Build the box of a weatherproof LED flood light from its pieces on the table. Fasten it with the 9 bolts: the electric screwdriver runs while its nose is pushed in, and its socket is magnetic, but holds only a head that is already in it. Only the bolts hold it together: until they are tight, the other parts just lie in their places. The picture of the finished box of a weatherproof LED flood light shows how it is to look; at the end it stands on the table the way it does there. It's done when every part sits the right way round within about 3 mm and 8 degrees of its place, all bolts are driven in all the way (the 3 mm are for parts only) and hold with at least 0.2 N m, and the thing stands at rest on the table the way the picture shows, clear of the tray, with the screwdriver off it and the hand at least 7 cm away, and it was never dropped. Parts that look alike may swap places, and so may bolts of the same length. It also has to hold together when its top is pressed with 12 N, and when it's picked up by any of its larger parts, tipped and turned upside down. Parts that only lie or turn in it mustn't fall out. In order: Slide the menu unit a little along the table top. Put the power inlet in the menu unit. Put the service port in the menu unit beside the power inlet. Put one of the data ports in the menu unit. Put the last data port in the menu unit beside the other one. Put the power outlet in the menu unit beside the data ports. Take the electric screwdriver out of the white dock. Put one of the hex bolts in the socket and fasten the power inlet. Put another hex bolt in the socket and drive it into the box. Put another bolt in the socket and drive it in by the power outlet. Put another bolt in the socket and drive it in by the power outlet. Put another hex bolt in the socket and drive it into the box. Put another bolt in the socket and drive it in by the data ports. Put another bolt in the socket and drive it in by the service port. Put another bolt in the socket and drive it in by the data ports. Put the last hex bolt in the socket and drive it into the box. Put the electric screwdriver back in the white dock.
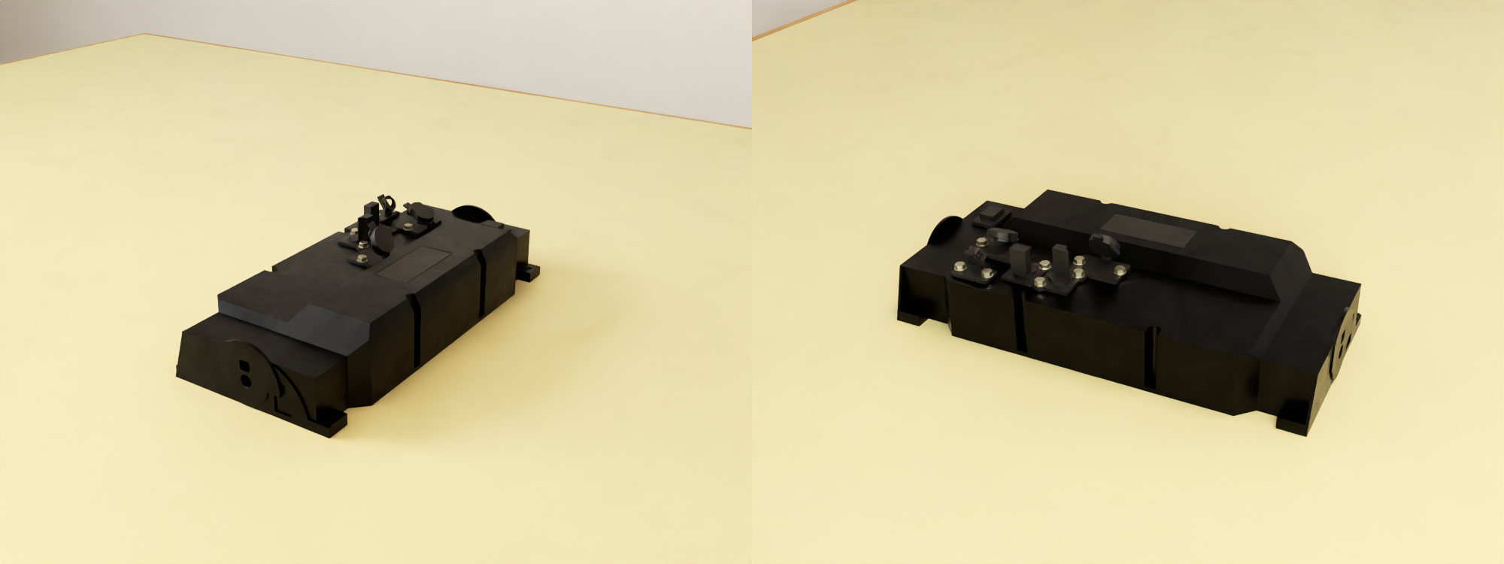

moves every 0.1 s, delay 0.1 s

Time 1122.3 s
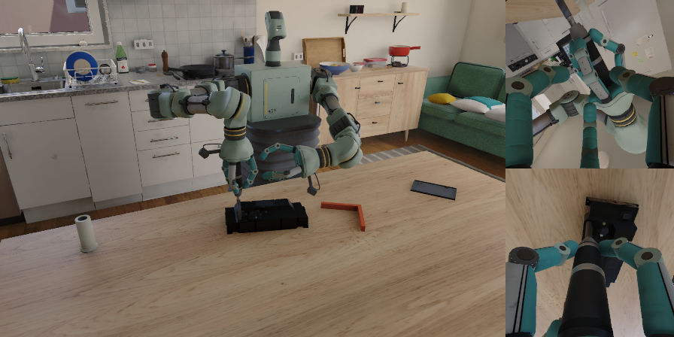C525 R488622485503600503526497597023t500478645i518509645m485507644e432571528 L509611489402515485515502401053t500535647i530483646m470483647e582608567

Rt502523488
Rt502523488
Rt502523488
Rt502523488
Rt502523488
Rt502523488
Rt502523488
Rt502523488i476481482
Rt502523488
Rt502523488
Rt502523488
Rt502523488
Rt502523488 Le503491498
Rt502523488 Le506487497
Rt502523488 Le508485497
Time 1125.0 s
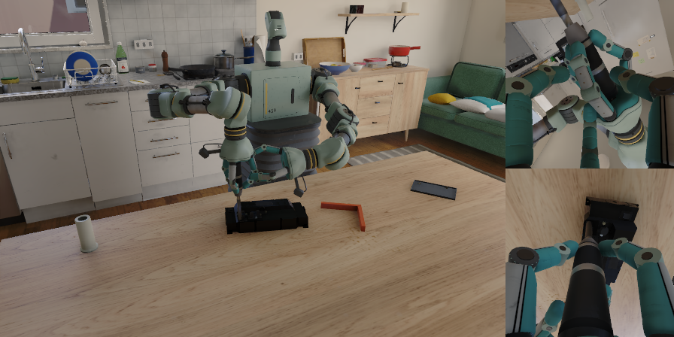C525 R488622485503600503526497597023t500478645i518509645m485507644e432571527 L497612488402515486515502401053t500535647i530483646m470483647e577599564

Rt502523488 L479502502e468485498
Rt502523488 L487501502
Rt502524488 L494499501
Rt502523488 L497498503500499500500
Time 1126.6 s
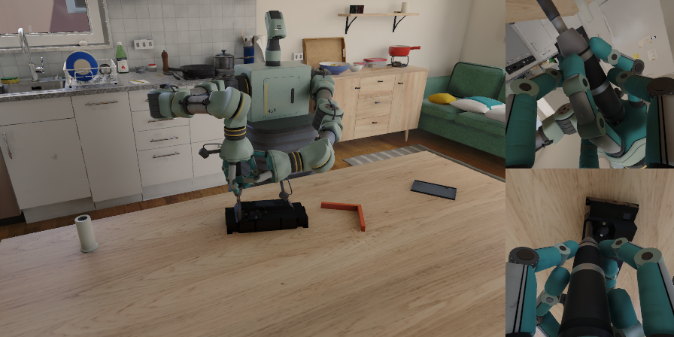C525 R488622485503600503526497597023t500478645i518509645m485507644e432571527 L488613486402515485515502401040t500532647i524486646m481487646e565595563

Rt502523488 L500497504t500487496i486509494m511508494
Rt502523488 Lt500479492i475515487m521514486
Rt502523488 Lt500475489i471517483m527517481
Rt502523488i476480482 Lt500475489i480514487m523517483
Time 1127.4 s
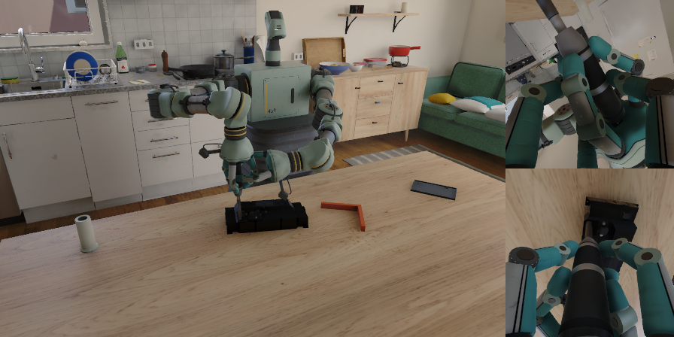C525 R488622485503600503526497597023t500478645i517509645m485507644e432571527 L488613486402515485516503401021t500528646i508489642m494489641e565595563

Rt502523488 Lm508520491
Rt502523488 Li493518492m507520491
R500499501t502523488 L501499505i494518492
R500500501t502523488 L501500505m506520491
R501501502t502523488 L501501505i495518493
R501502502t502523488 Lt500473487i496518493m505521492
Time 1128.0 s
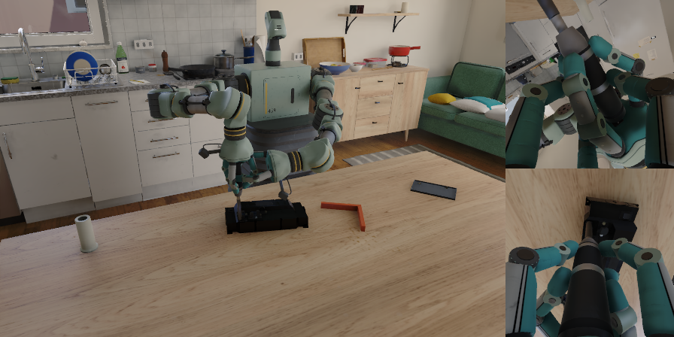C525 R488622485503600503526497597023t500478645i517509645m485507644e432571527 L488613486402515485516502401020t500529646i508490642m494490642e565595563

Rt502523488 Li497518493m504521492
R501501501t502523488
Rt502523488 Li498518494m503521493
Rt502523488 Li499519494m502521493
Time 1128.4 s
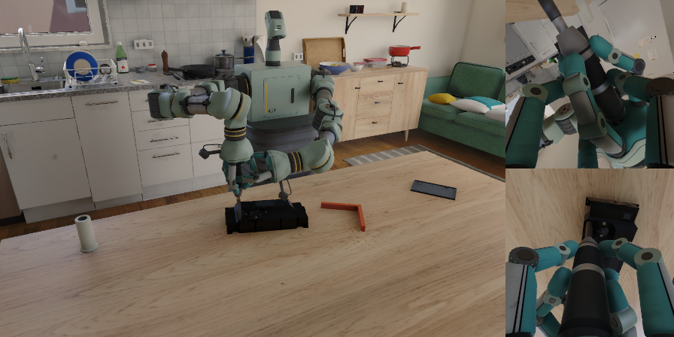C525 R488623485503600502526497597023t500478645i517509645m485507644e432572527 L488614487402515485515502401020t500529646i508490642m494490642e565595563

Rt502523488
Rt502523487 Li500519495m502521493
Rt502523488 Lt500472486i501519494m501521493
Rt502523487
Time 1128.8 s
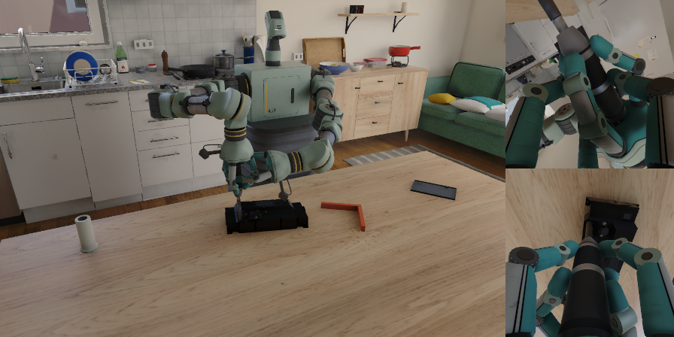C525 R488623485503600503526497597023t500478645i517509645m485507644e432572527 L488614487402515485516502401020t500530646i508490642m493491642e565595563

Rt502523488 Li502520494
R501501501t502523488i477480482 Li502519495
Rt502523488 Lt500471486
Rt502523488
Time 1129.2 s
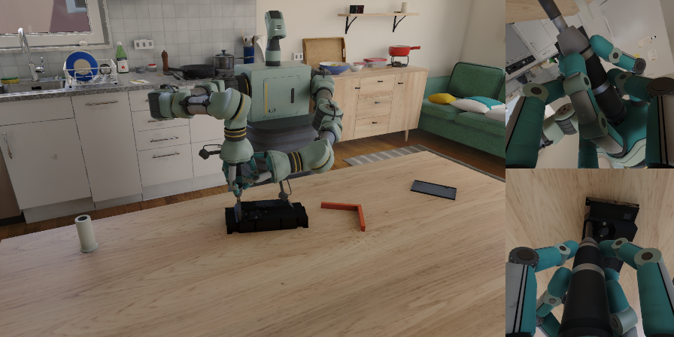C525 R488623485503600503526497597023t500478645i518509645m485507644e432572527 L488614487402515485516503401020t500530646i509491642m493491642e565595563

Rt502523488 Lm501520494
Rt502523488
Rt502523488
Rt502523488
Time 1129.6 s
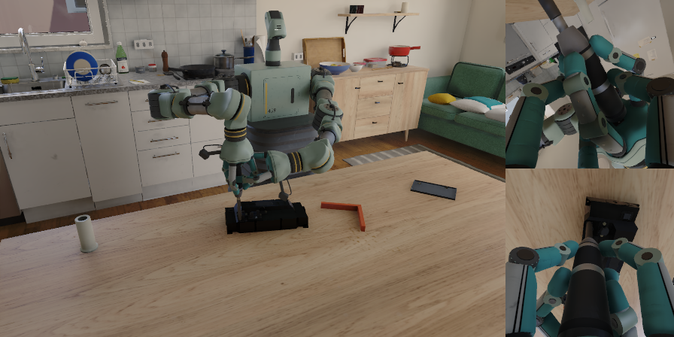C525 R488623485503600503526497597023t500478645i518509645m485507644e432572527 L488614487402515485516503401020t500530646i509491642m493491642e565595563

Rt502523488 Li503519495
Rt502523488
Rt502523488 Lt500470485
Rt502523488m515492491
Rt502523488 Li503519496
Rt502523488
Rt502523487i477480483
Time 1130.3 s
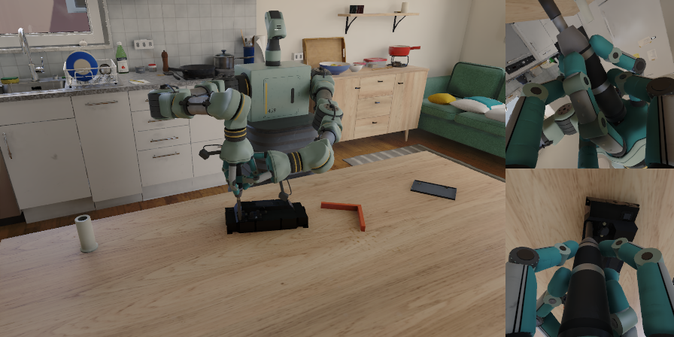C525 R488623485503600503526497597023t500478645i518509645m485507643e432572527 L488614487402515485516503401020t500530646i509491642m493491642e565595563

Rt502523487
Rt502523487
Rt502523488
Rt502523488
Rt502523488 L500499504
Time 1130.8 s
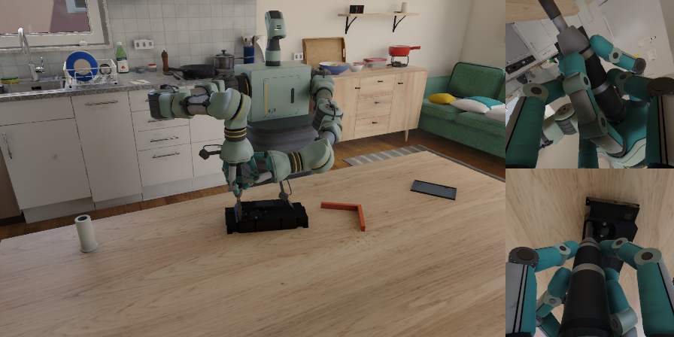C525 R488623485503600503526497597023t500478645i518509645m485508643e432572527 L488614487402515485516503401020t500530646i509491642m493491642e565595563

R500501502t502523488m515491491
Rt502523488
Rt502522488
Rt502522489i477480482
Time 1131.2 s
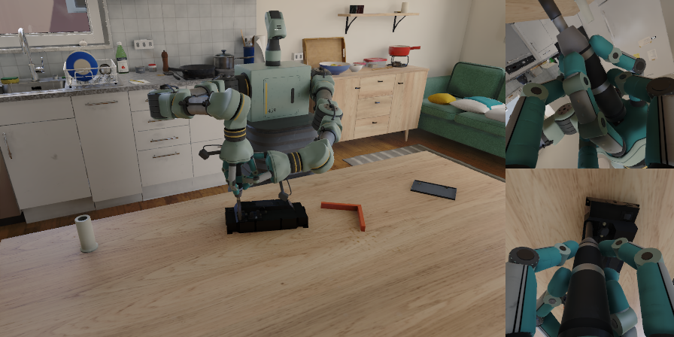C525 R488623485503600503526497597023t500478645i518509645m485507644e432572527 L488614487402515485515503401020t500530646i509491642m493491642e565595563

Rt502522488
Rt502522488
Rt502522488
Rt502522488
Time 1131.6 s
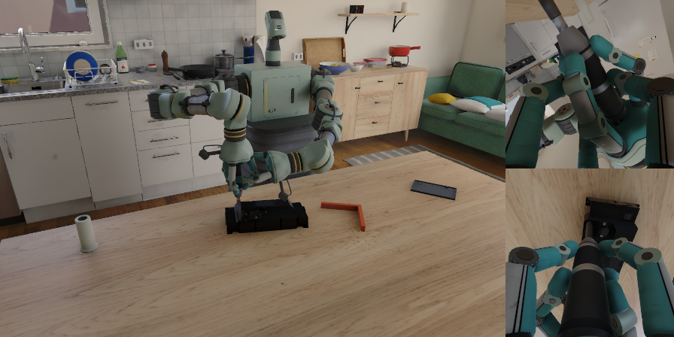C525 R488623485503600503526497597023t500478645i518509645m485507644e431572527 L488614487402515485515503401020t500530646i509491642m493491642e565595563

Rt502522488i476480482
Rt502522488
Rt502522488 Li502519495
Rt502522488
Rt502522488
Rt502522488
Rt502522488
Rt502522488
Rt502522488
Rt502522488
Rt502522488
R501501502t502522488 L501499504
Rt502522489
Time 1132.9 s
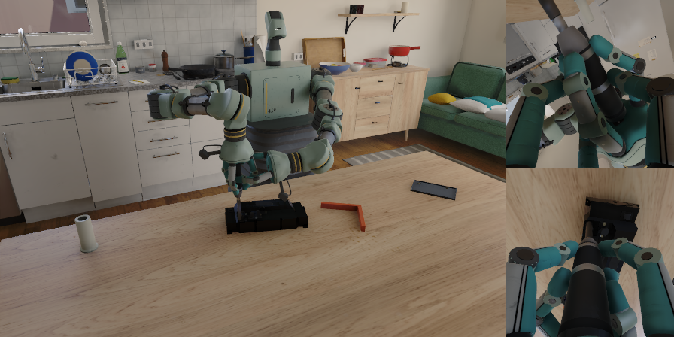C525 R488623485503600503526497597023t500478645i518509645m485507644e431572527 L488614487402515485515503401020t500530646i509491642m493491642e565595563

R501502502t502522489 L501500504
Rt502522489
Rt502522489
Rt502523488
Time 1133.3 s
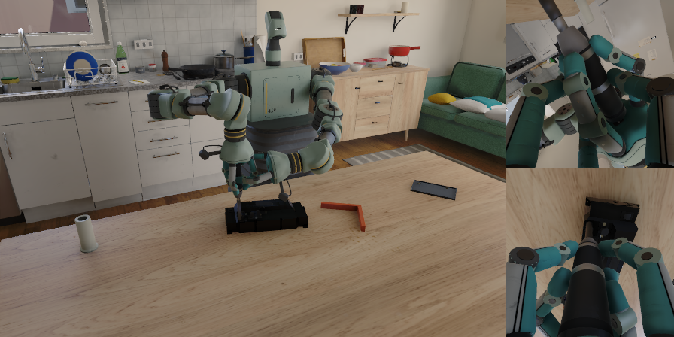C525 R488623485503600503526497597023t500478645i518509645m485507644e431572527 L488614487402515485515503401020t500530646i509491642m493491642e565596563

Rt502523488
Rt502522489
Rt502522489
Rt502522488
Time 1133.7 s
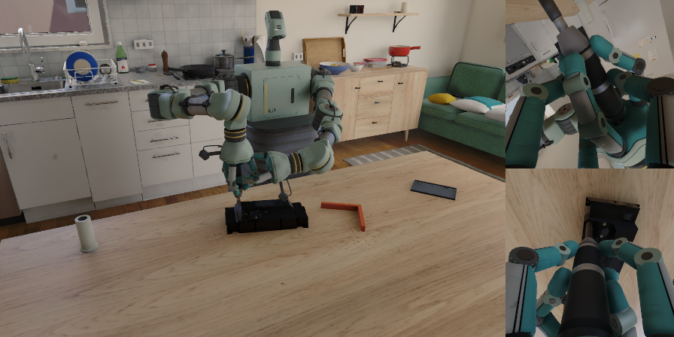C525 R488623485503600503526497597023t500478645i518509645m485507644e431572527 L488614487402515485515503401020t500530646i509491642m493491642e565596563

Rt502523488
Rt502523488
Rt502522488
Rt502522488
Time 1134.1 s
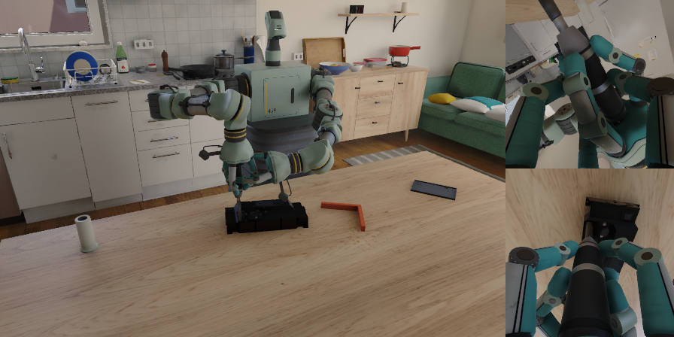C525 R488623485503600503526497597023t500478645i518509645m485507644e432572527 L488614487402515485515503401020t500530646i509491642m493491642e565596563

Rt502522488
Rt502523488
Rt502523488
Rt502521489i478482484 Lm502521492
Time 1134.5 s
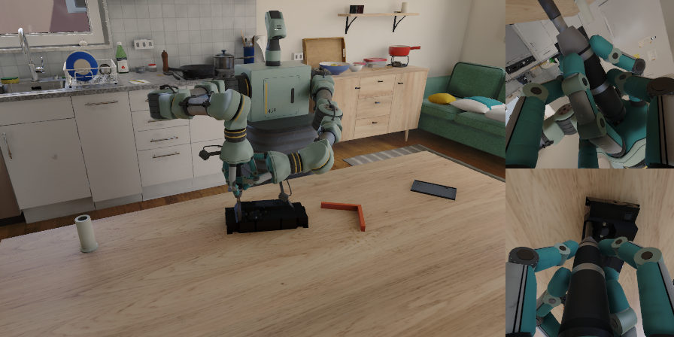C525 R488623485503600502525497597023t500478645i519508645m486509643e432572527 L488614487402515485516503401021t500529645i509490643m493490643e565596563

Rt502521489i477482484 Lm503521492
Rt502521489i476482483
Rt502521489i474483482m513489491 Li501520494
Rt502522489i474481481
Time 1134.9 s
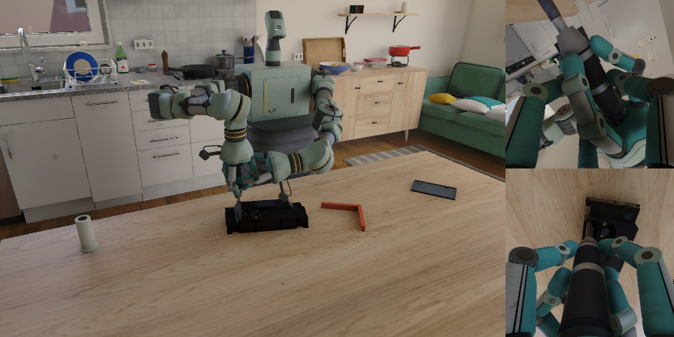C525 R488623485503600502525497597023t500477645i519508645m486508643e431572527 L488614487402515485516503401021t500529645i510490643m493490643e565596563

Rt502521489i475483482
Rt502522489 Lt500474489i484514486m516515485
Rt502522489i474482482
Rt502523488 Lm515515486
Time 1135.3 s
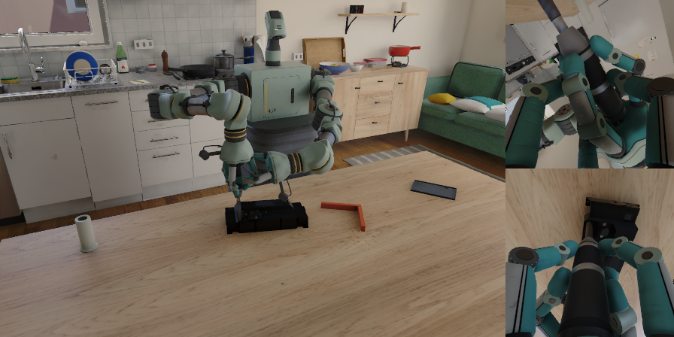C525 R488623485503600502526497597023t500477645i518508645m486508643e431572527 L488614487402515485516503401020t500529646i509490642m494490642e565596563

Rt502523488 Li486514488m513515488
Rt502523488
Rt502523488 Li487515489
Rt502523488 Lm513516488
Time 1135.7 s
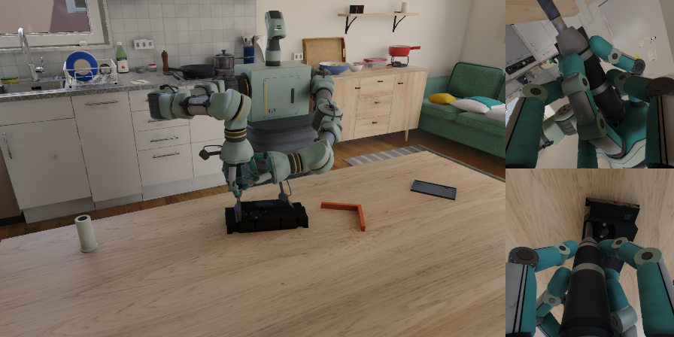C525 R488623485503600502526497597023t500477645i518509645m485507643e432572527 L488614487402515485516502401020t500529646i508490642m494490642e565596563

R500499501t502523488 L501497504
R501494501t502523488m514490490 L501492504
R501490501t502523488 L501488504
Rt502524487 L501489504m512516489
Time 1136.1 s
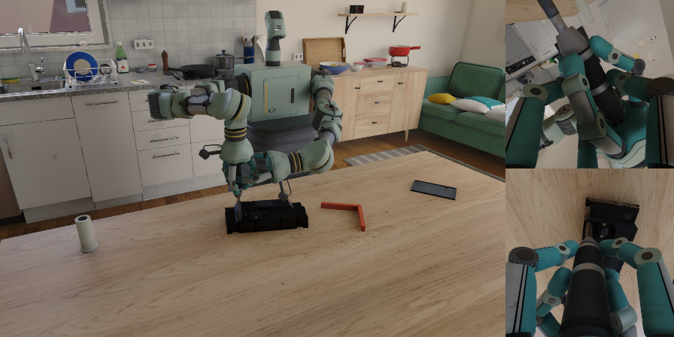C525 R488623485502600502526497597023t500477645i518509645m485507643e432572527 L488614486402515485516503401020t500529646i508490642m495490641e565595563

R501492502t502523488 L501490505
Rt502523488 Li488516489
Rt502523488
Rt502523488 Lm511517489
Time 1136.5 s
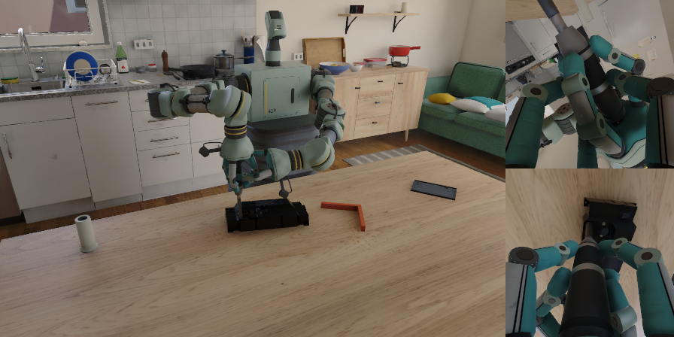C525 R488621485503600503526497597023t500477645i518509645m485507643e432571527 L488612486402515485516503401020t500529646i508490642m495490641e567594563

Rt502523488m515490491
Rt502523488 Lt500473488
Rt502523488
Rt502523488 Lm510517489
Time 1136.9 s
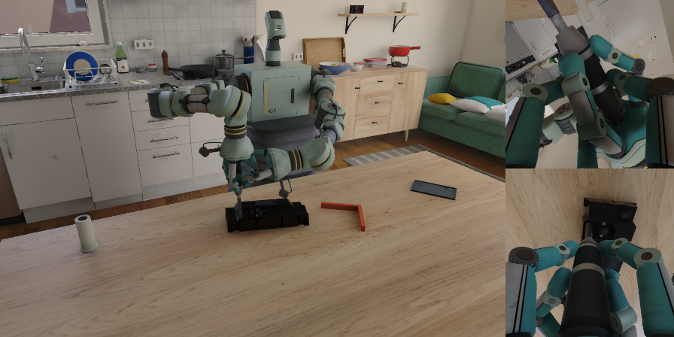C525 R488621485503600503526497597023t500478645i518509645m485507643e432571527 L488612486402515485516503401020t500529646i508490642m495490641e567594563

Rt501513494i486489491m509494495
Rt500501500i498499500m501499500 Li488517489
Rt500499500i501501500m499501500
Rt500498500i502501500m498501500 Li489517489
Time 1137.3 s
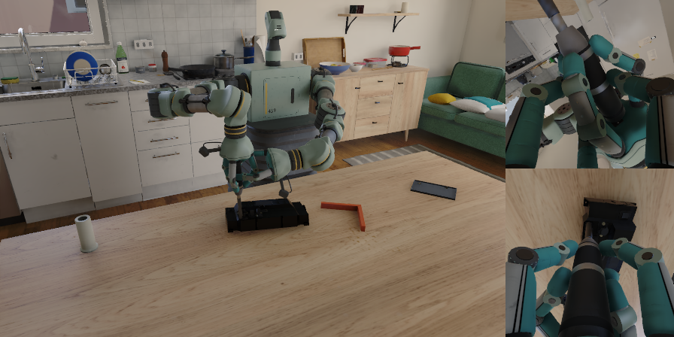C525 R488621485503600503526497597026t500476645i518510646m484508644e432571527 L488612486402515485515503401020t500529646i508490642m495490641e567594563

Rt500498500i502501500m498501500 Lm509517490
Rm498501500
Rt500499500i501500500
Ri502501500m498501500
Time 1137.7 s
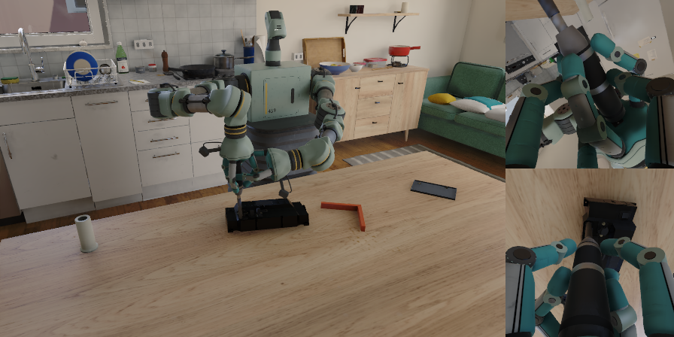C525 R488621485503600503526497597030t500474646i520511646m482509644e432571527 L488612486402515485515503401020t500529646i508490642m495490641e567594563

Ri504502500m496503501
Rt500499501i504503501m495504502
Rt500498501m495504502
R500497502 Li489517490m508518491
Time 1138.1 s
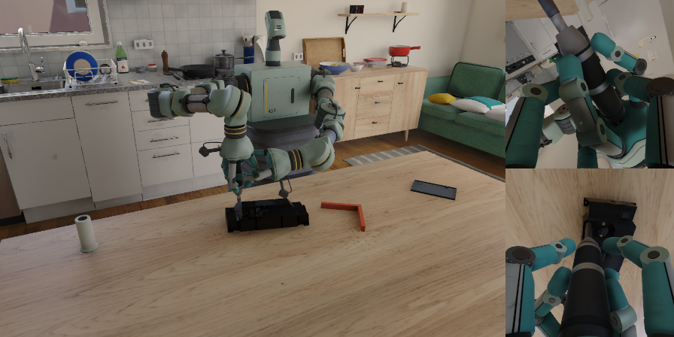C525 R488621485503600503526497597037t500473646i524513646m478512645e432571527 L488612486402515485515503401020t500529646i508490642m495490641e567594563

R499497501500500499500i501501500m498502501
R498497500501500498500t500499500 Li490517490
R497498499501500497500
Lt500473487
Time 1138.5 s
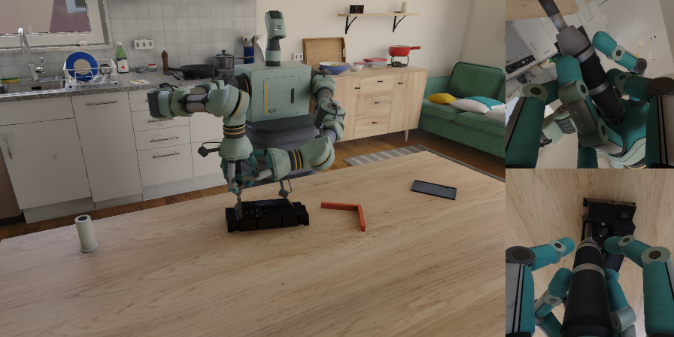C525 R488621485504600503526496597041t500471646i525514647m476514646e431571528 L488612486402515485515503401020t500529646i508490642m495490642e567594563

Lm507518491
R501500502
R501501502
R501502502 Lt500472487
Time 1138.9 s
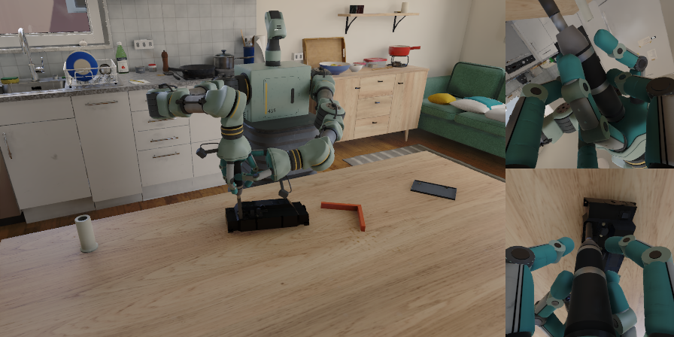C525 R487621484506600504525495597041t500471646i525514646m475514646e431571528 L488612486402515485515503401020t500529646i508490642m495490642e567594563

hold
hold
Rt500503500i497499500m502499500 Li490517490m506518492
Rt500511500i490495500m509494500
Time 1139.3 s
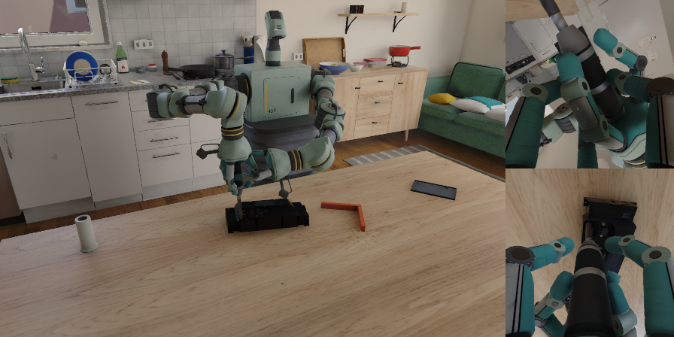C525 R487621484506600504525495597041t500471646i525514646m475514646e431571528 L488612486402515485516503401020t500529646i509490642m495490642e567594563

Rt500505499i493496498m506496498
Rt500513495i483490492m517490492
Rt500520489i475486484m525486484 Lm505518492
Rt500523488i473484482m527485483
Ri474485483 Li491517490
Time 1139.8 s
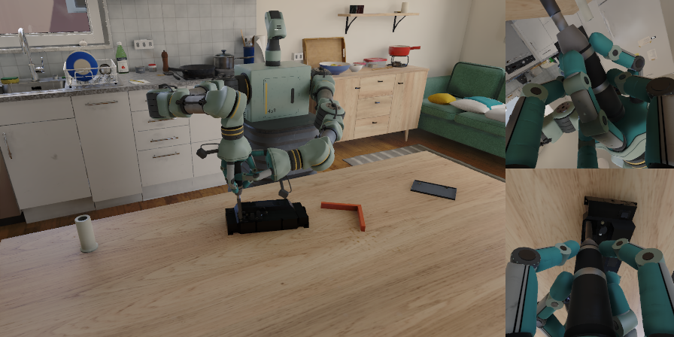C525 R487621484506600503525495597024t500479645i517510645m483510645e431571528 L488612486402515485515503401020t500529646i509490642m495490642e567594563

hold
hold
R500499502m525485483 Lt500472486
Li491517491m504518493
hold
R500499502
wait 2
Lm503518493
Ri475484483 Li492517491
hold
Lt500481492i493509495m504511496
Lt500495499i499503499m501503499
Lt500501500i501500500m499500500
Lt500502500i502499500m498499500
Lt500503500i503499500m496499500
Rm524485484 Lt500505500i507497501m492497501
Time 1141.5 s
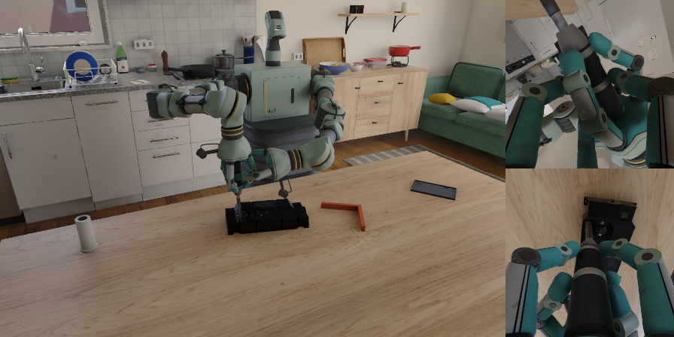C525 R487621484506600504525495597024t500479645i517510645m483509645e431571528 L488612487402515485515503401023t500532646i510489643m494489642e567594563

Lt500508500i517493502m478492503
Lt500505500i518494503m475492504
Lt500501500i513496503m483496503
Lt500496500
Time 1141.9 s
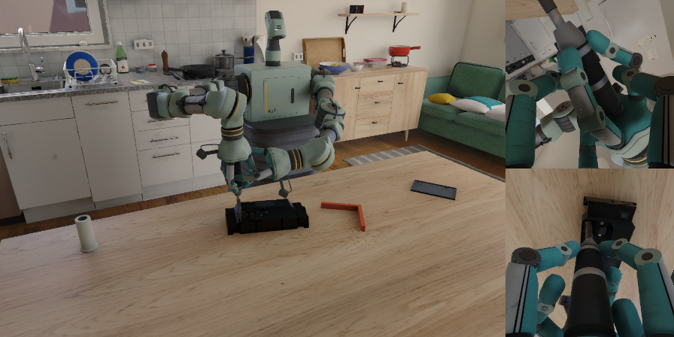C525 R487622484506600504525495597024t500479645i517510645m483509645e431571528 L488612486402515485515503401047t500539646i523484645m478483645e567594563

Li502500501m496500501
Li501500500m496500501
Li501500500m496500501
Lm496500501
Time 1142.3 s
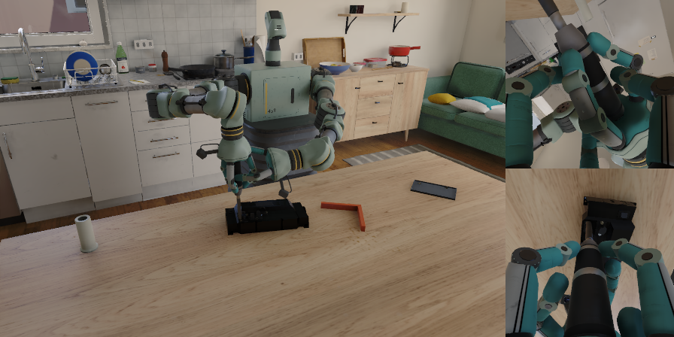C525 R487621484506600504525495597024t500479645i517510645m483509645e431571528 L488612486402515485515502401053t500535646i530483646m470482647e567594563

Lm496500501
Lm496500501
Lm496500501
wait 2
Lm496501500
L502497504
Ri475484483 L504497505
L509497505m496500500
Rm524484484 L513496506
L516496507
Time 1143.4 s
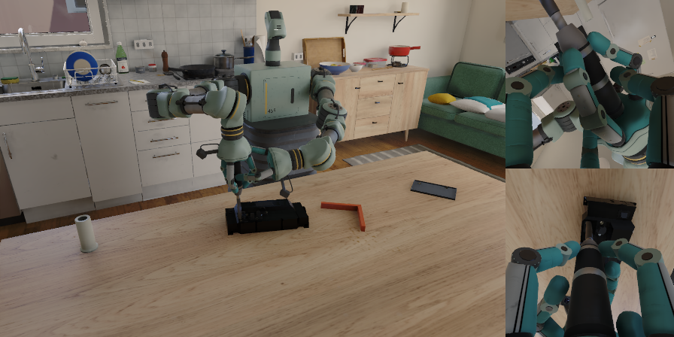C525 R487621484506600504525495597024t500479645i517510645m483509645e431571528 L489612487402515485516502401054t500535646i530483646m469483647e568595563

L518495507
L524494508
R500497501500500500500 L531493509m502500500
R498498500501500498500 L538492510
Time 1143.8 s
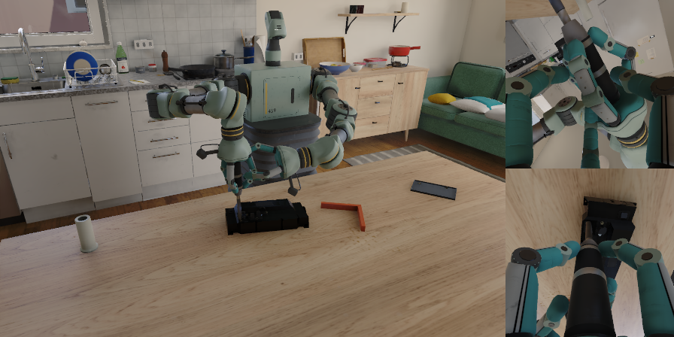C525 R487622484506600504525495597024t500479645i517510645m483509645e431571528 L496610488402515485516503401055t500535646i530483646m466483647e577595563

R496498498503500496500m524484483 L538493510m503500499
R492499496505500493500 L531494508
R489499494506500490500i476483483 L521495506m501500500
R487500493507500488500 L511496505
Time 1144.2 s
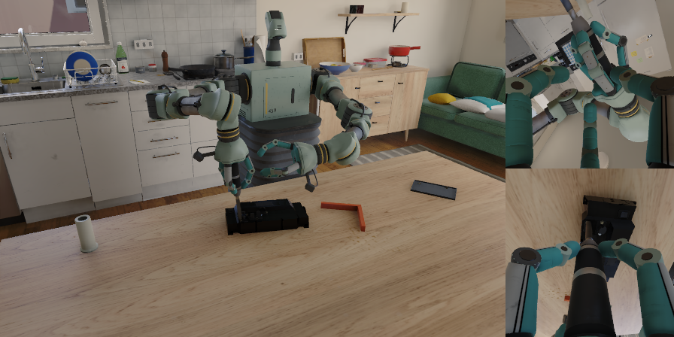C525 R486622483511599508525490596024t500479645i517510645m483509645e430572528 L508609490402515485516502401054t500535646i530483646m469483646e591595565

R487500492508500487500
R488501493508500488500
R489502494508500489500
R491501495506500491500
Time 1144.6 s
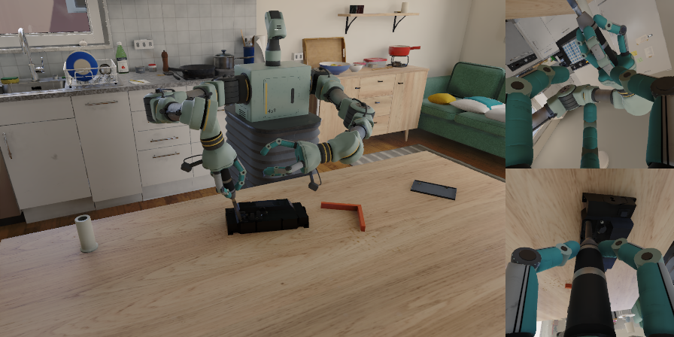C525 R482623480525595517523477595024t500479645i517509645m483509645e428575529 L510608490402515485516502401054t500535646i530483646m469483647e593595566

R493499497504500493500
R496496499
R497493500
R499488501
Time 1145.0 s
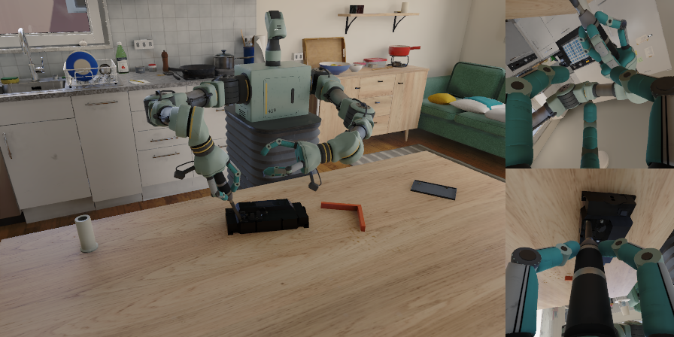C525 R480623479533592522520470593024t500479645i517509645m483509645e428576529 L510608490402515485516503401054t500535646i530483646m469483647e593595566

R500484501499500501500
R503480503499500503500
R504480504498500504500
R504484504
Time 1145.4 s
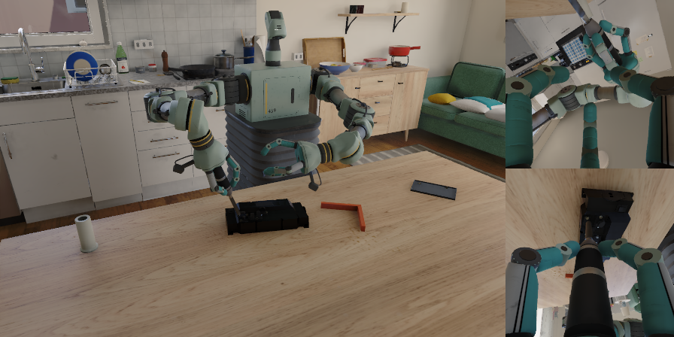C525 R479618479531593521521471594024t500479645i517509645m483509645e428574529 L510608490402515485515503401054t500535646i530483646m469483647e593595566

hold
hold
hold
hold
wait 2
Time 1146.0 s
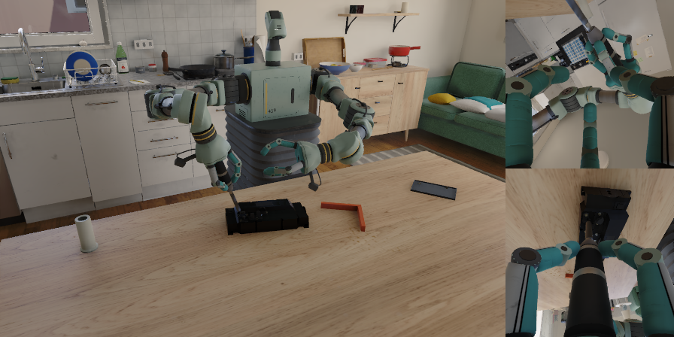C525 R480616479529593520521473594024t500479645i517509645m483509645e429572529 L510608490402515485515503401054t500535646i530483646m469483647e593595566

hold
hold
hold
hold
hold
hold
hold
hold
hold
hold
hold
hold
hold
hold
Ri476483483
hold
hold
hold
Rm523484483
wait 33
Rt501522488
Rt501522488
Rt501522488
Rt501522488
Rt501522488
Rt501522488
Rt501522488m523483484
Rt501522488
Rt501522488
Rt501522488
Rt501522488
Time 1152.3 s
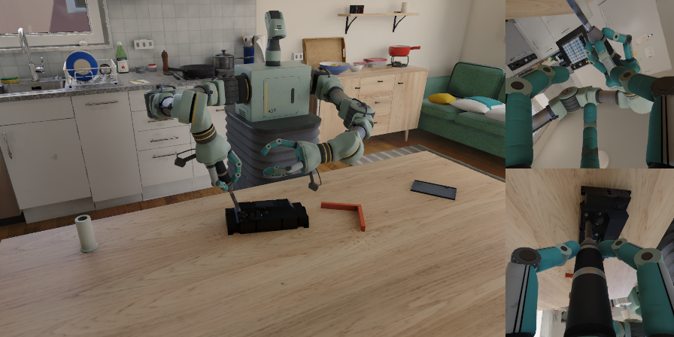C525 R480616479529593520521473594024t500479645i517509645m483509645e429572529 L510608490402515485515503401054t500535646i530483646m469483647e593595566

Rt501522488
Rt501522488
Rt501522488
Rt501522488
Rt501522488
Rt501522488
Rt501522488
Rt501522488m522484484
Rt501522488
Rt501522488
Rt501522488
Rt501522488
Rt501523488
Rt501523488i476482483
Rt501523488
Rt501523488
Rt501523488
Rt501523488
Rt501523488
Rt501523488
Rt501523488
Rt501523488
Rt501523488
Rt501523488
Rt501523488
Rt501523488
Rt501523488
Rt501523488
Rt501523488
Rt501523488
Rt501523488
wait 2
Rt501523487
Rt501523487
Rt501523487
Rt501523488
Rt501523488
Rt501523488
Rt501523487
Rt501523487
Rt501523487
Rt501523488
Rt501523488
Rt501523488
Rt501523487
Rt501523487
Rt501523488
Rt501523488
Rt501523488
Rt501523488
Rt501523488
Rt501523488
Rt501523488
Rt501523488
Rt501523488
Rt501523488m522484485
Rt501523488
Rt501523488
Rt501523487
Rt501523487
Rt501523487
Rt501523488
Rt501523488
Rt501523488
Rt501523487
Rt501523487
Rt501523488
Rt501523488
Rt501523488
Rt501523488
Rt501523487
Rt501523487
Rt501523488m521484485
Rt501523488
Rt501523488
Rt501523488
Rt501523488
Rt501523488
Rt501523488
Rt501523488
Rt501523488
Rt501523488
Rt501523488
Rt501523488
Rt501523488
Rt501523488
Rt501523487
Rt501523487m521485485
Rt501523487
Rt501523487
Rt501523487
Rt501523487
Rt501523487i476482482
Rt501523487
Rt501523487
Rt501523487
Rt501523487
Rt501523487
Rt501523487
Rt501523487
Rt501523487
Rt501523487
Rt501523487
Rt501523487 Lt500499500i499501500m502500500
R501495503t501523487 L505499504502499499500t500498500i497502500m504502499
R503491505t501523487 L512500507507499498500t500494499i492505498m508504498e509493501
R511488510499499499500t501523487 L525503512515498496500t500490498i488507496m513507496
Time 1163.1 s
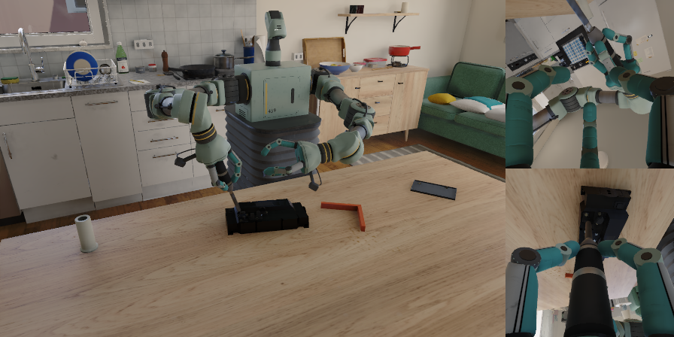C525 R480615479529593520521473594024t500479645i517509645m483508645e429572529 L510609491402516485516504401050t500534646i529484646m471484646e594595566

R521486516499497497500t501523487 L537506518523496493500t500500501i500500501m500500501
R532488524499496496500t501523487 L548508523529494491500t500500501i501500501m500500501
R540492530499495495500t501523487 L554510527533493490500i504497502m495497502
R546496534499494494500t501523487 L556511529534491490500m498499501
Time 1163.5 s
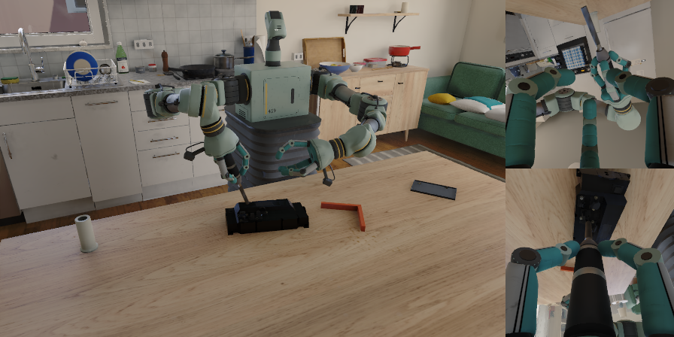C525 R488612485532593521518473595024t500479645i517509645m483508645e428571529 L523611496405527486522529407041t500530647i524486646m476486646e606589569

R548498536499494494500t501523487 L556511529535490489500t500498500i500500501m500500501
R548498536499494494500t501523487 L556510528534489489500i499501500m502501500
R548497537499494494500t501523487 L556509527534488488500t500495498i494504498m507504497e525465517
R548498537499494493500t501523487 L555509527533486488500t500491497i488507495m512507495
